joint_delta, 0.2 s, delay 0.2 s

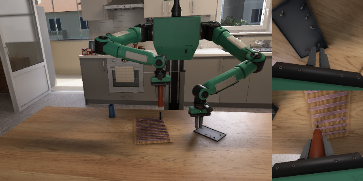R joints 83 32 -103 111 -101 77 70, 490 -90 190, -1 0 -100, 21 -98 0, 29. L joints 63 30 -97 90 -114 70 79, 549 131 30, -1 0 -100, 24 -97 0, 10. Torso joints 737. Base. Camera 1617 -31 606, -93 -17 -32, -17 99 -4

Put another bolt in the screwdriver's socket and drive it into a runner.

R499503502501500497498471 L498499498499497496500501 B500500500
